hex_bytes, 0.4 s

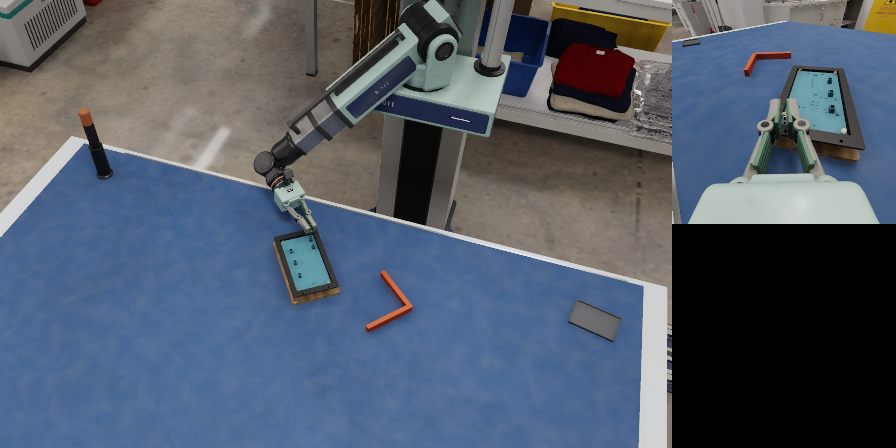R -54 1333 1175, 51 16 -85, -86 0 -52, 6. Base. Camera 1390, 1 75 66, 100 -1 0

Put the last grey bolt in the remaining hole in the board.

7877F8824801833808F17800800800
